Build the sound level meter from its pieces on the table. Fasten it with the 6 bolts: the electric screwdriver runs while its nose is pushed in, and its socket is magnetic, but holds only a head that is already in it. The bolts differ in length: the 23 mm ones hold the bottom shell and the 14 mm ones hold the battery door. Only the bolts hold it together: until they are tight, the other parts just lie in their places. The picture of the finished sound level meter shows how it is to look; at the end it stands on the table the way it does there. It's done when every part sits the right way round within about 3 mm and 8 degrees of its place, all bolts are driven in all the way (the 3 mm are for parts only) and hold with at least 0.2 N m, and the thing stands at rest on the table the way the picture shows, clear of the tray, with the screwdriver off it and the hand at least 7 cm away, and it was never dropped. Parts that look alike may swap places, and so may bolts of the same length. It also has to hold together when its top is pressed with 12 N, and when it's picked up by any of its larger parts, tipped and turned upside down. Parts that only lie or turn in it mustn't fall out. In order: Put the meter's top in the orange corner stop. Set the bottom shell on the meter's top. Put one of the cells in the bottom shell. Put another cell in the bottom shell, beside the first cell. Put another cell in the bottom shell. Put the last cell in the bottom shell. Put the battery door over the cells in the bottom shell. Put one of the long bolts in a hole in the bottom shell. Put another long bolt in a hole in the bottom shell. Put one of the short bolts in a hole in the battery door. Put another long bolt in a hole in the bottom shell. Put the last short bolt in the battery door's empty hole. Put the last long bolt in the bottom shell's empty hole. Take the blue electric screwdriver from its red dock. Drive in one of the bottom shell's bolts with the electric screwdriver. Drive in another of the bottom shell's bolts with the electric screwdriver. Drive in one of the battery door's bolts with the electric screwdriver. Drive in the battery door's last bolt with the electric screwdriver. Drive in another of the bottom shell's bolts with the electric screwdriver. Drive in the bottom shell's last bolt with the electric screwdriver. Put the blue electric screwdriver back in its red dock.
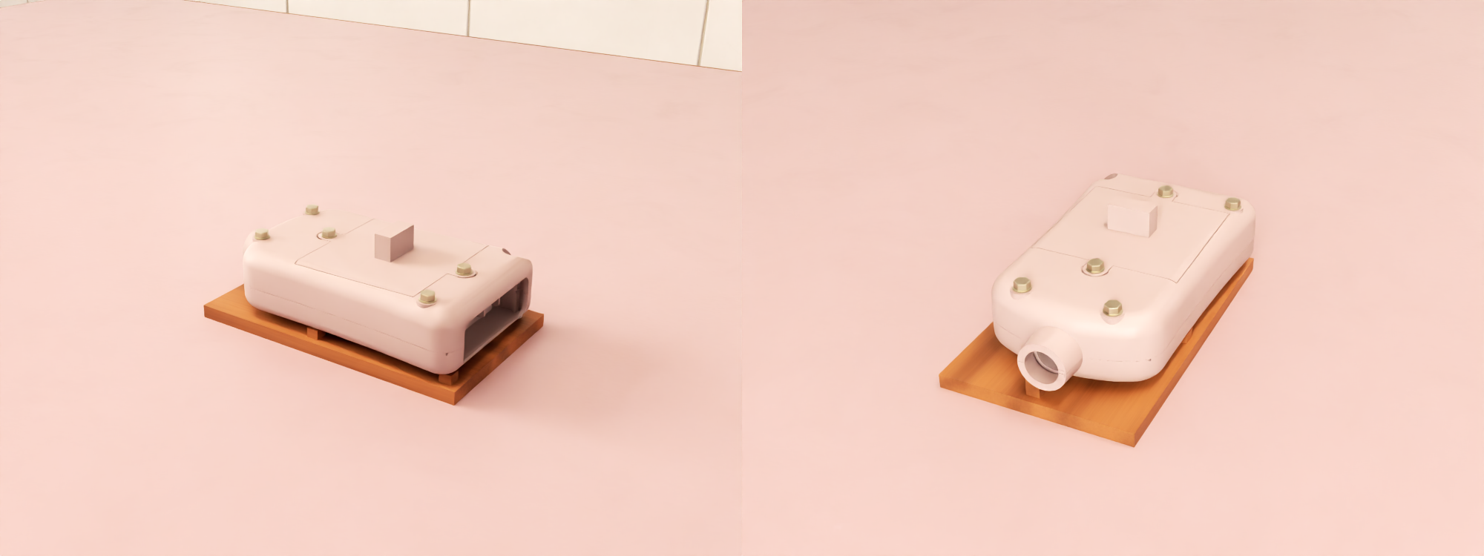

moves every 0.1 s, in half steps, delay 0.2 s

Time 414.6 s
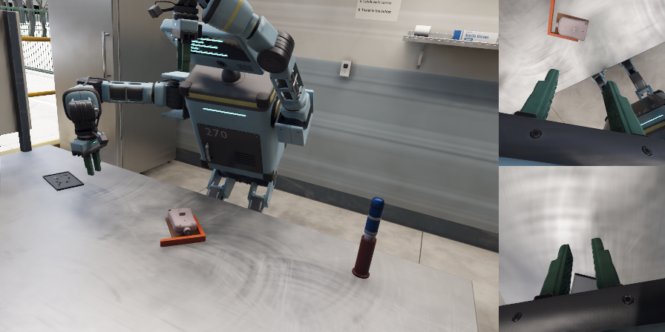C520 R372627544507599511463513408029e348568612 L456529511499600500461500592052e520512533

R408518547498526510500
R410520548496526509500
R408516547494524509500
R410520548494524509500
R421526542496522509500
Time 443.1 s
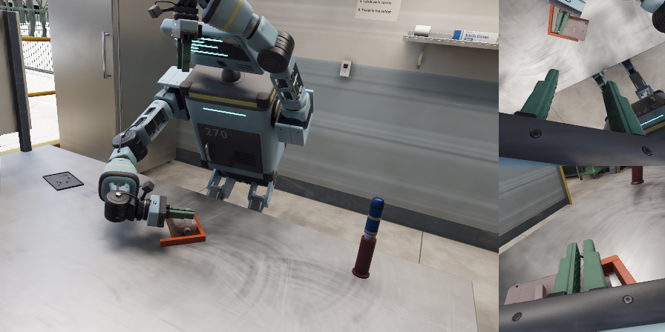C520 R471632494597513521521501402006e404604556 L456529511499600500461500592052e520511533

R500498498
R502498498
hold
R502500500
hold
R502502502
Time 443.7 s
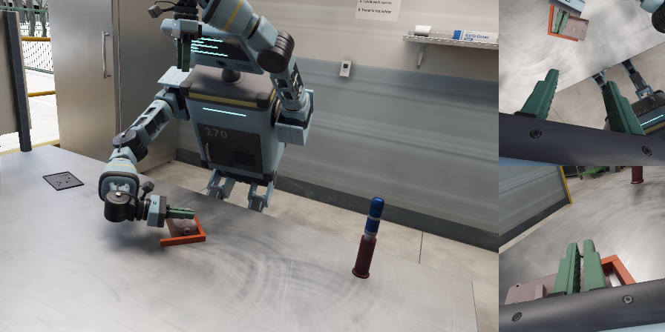C520 R471631494597513521521500402006e404604556 L456529511499600500461500592052e520511533

hold
R500500502
hold
hold
R500502500
hold
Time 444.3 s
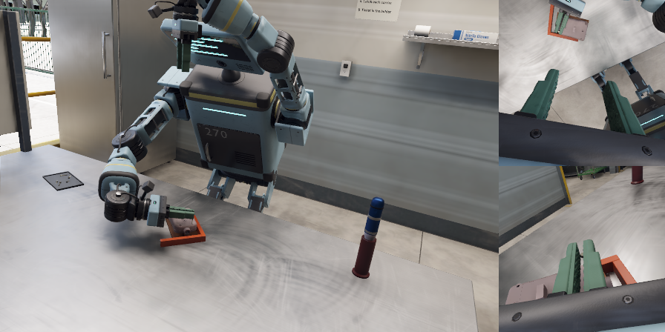C520 R471631494597513521521500402006e403604556 L456529511499600500461500592052e520511533

R500504500
hold
hold
hold
hold
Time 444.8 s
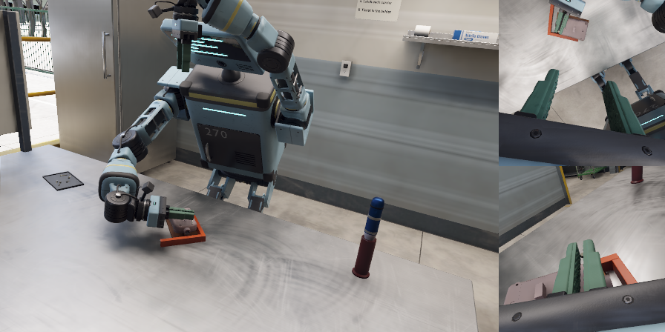C520 R471632494597513521521500402006e404604556 L456529511499600500461500592052e520511533

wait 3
R500502500
R500506500
R500510500
R500514500
R500516500
R502512500
R502506500
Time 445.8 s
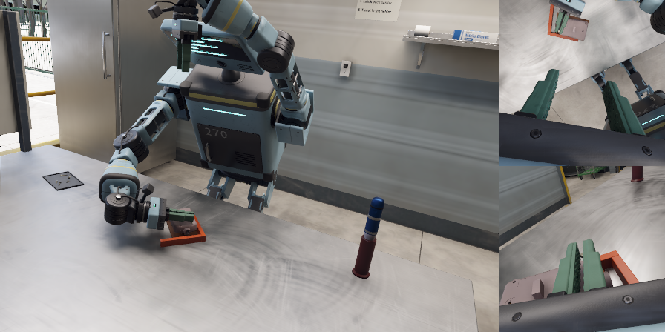C520 R471634494597513521521500402006e406605556 L456529511499600500461500592052e520511533

R500502502500498500514
R500502502500498500504
R500502500500500500500
hold
hold
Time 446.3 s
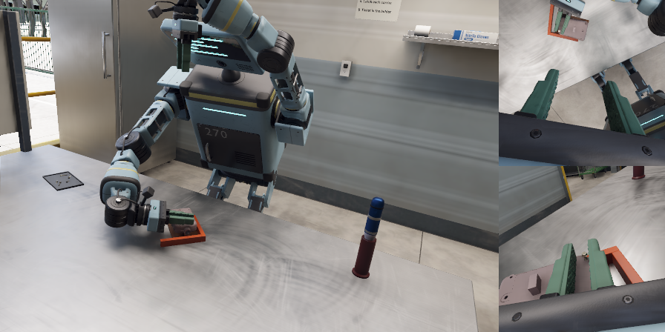C520 R471636494597513521521500402010e407605555 L456529511499600500461500592052e520511533

hold
hold
hold
hold
hold
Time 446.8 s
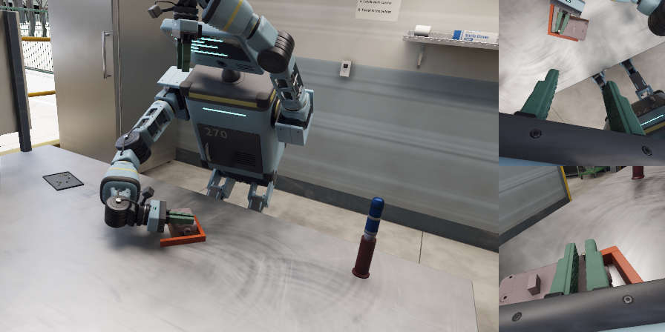C520 R471636494597513521521500402010e407605555 L456529511499600500461500592052e520511533

hold
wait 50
R500498500
R496496499
R490488498
R482480496
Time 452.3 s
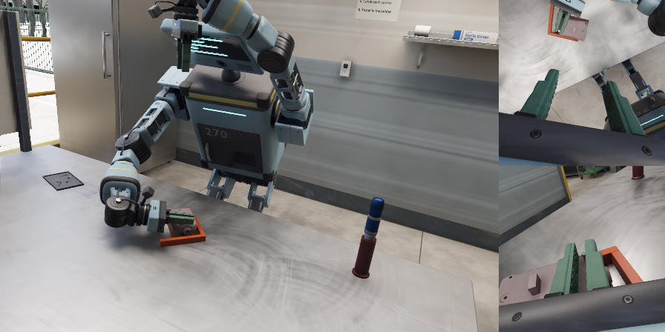C520 R471636494597513521521500402010e407605555 L456529511499600500461500592052e520511533

R472474498501500504500
R460472504502500509500
R443478516506498518500
R430486528511496527504e428460519
R420496540514496538500
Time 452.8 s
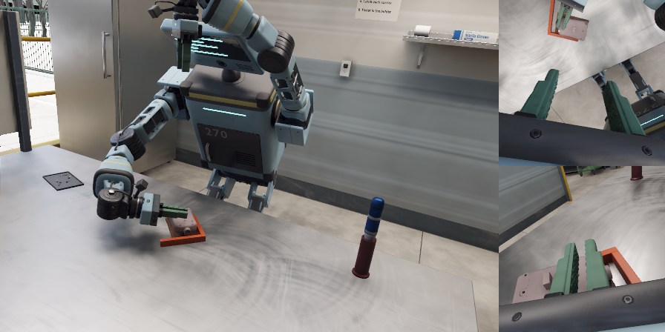C520 R462629495596520522521504402010e397601557 L456529511499600500461500592052e520511533

R411502550517498545500
R408506556519502545500
R406504555517504545500
R406502553517506543500
R406500553516510540505
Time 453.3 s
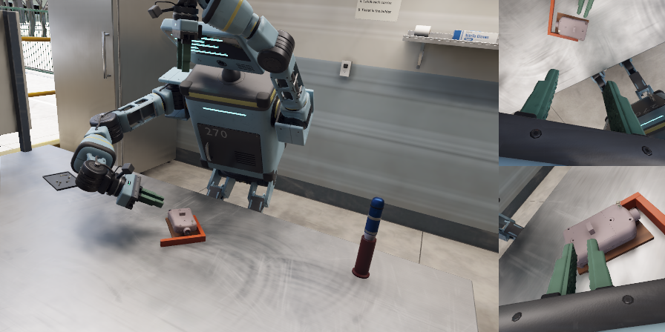C520 R438630508581552527515526405014e375588567 L456529511499600500461500592052e521511533

R408500554514514540500e443450555
R408500554514516540500
R407500551512518537500
R407502551511520535500
R407500551509524535500
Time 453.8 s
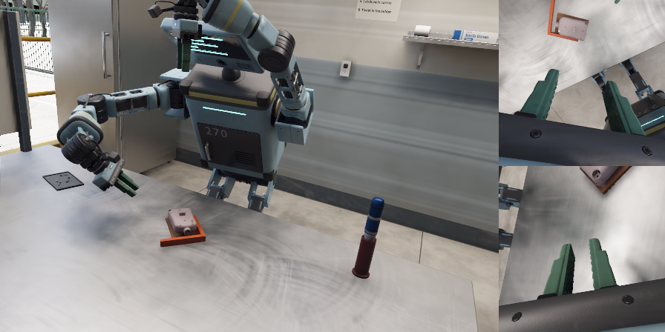C520 R415630521563573526492539408019e360576582 L456529511499600500461500592052e521511532

R405502551509526535503e465466566
R405502549509528533500
R407502551507528532504
R406502553505530532500
R408502554504534529500
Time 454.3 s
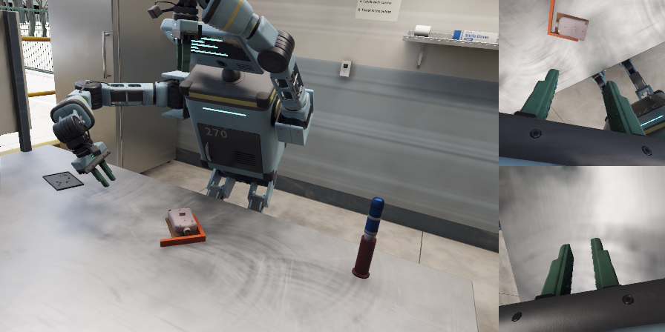C520 R389630535543588519457539418023e351568601 L456529511499600500461500592052e521511533

R410502554504536529500
R412504557502536529503
R413506559500536527500
R413508561500538527500
R417510564500540527500
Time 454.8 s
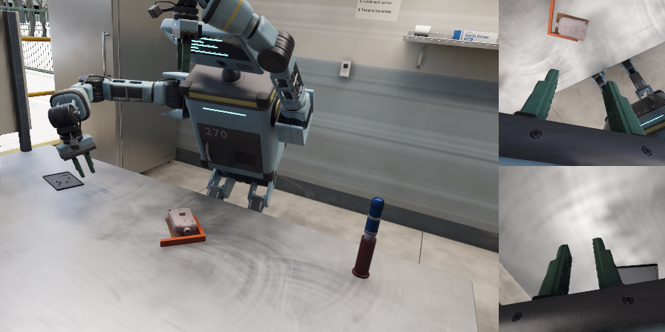C520 R364631550522597511424524439026e347567623 L456529511499600500461500592052e521511533

R422514565499540524500
R432520557498536520500
R445528547499530516500
R463534531499520512500
R478536518500510508500
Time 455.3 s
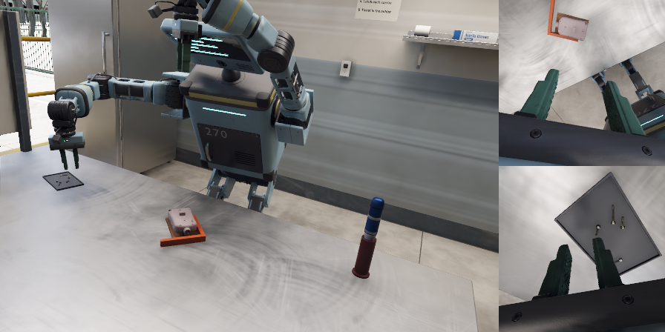C520 R343635566503600505405505470026e348569641 L456529512499600500461500592052e521511533

R490530508
R498522502
R502512500500500500500
hold
R500500500
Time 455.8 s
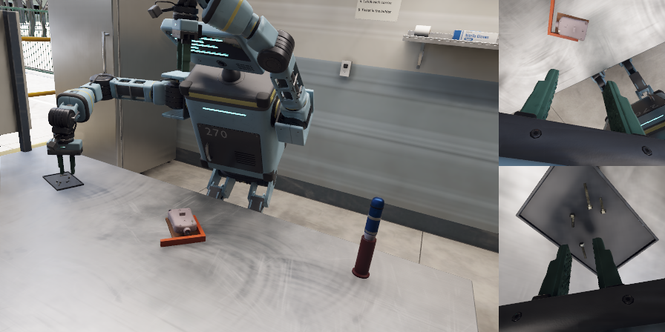C520 R339643570499600505403500477026e348569642 L456529511499600500461500592052e521511533

hold
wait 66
R500502500500500500494
R500508500
R500514500500500500494
R500518498
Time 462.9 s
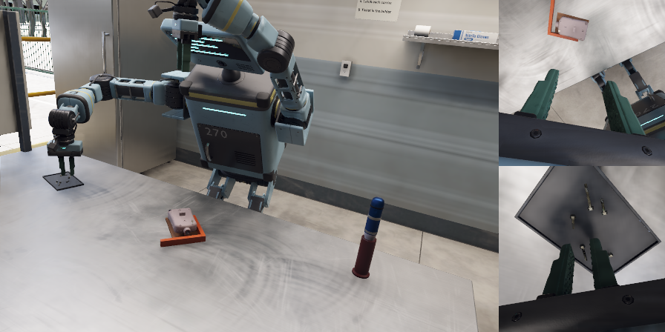C520 R339644570499600505403500477020e348570642 L456529511499600500461500592052e521511533

R500516498
R500514500
R500510500
R502506500
R502504500
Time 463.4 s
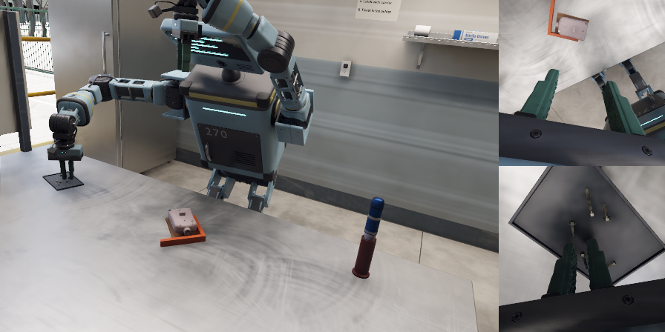C520 R339648569499600505403500477014e348570640 L456529511499600500461500592052e521511533

hold
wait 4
R500502500500500500486
hold
hold
hold
